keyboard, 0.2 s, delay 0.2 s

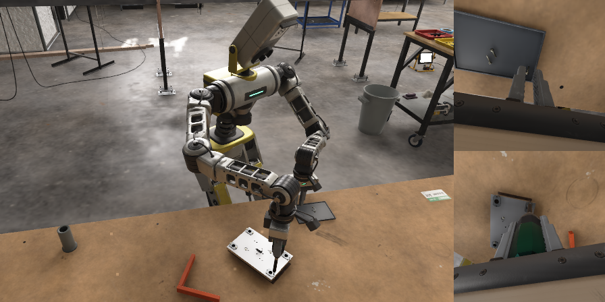R 162 757 632, 3 100 -1, -30 0 -95, 35. L 289 878 941, 1 100 -6, -98 0 -18, 14. Base. Camera 925, 1 57 82, 100 -2 0

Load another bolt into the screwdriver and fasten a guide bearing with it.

R> f1 w1 x10 L> a2 f9 w4 i1 q1
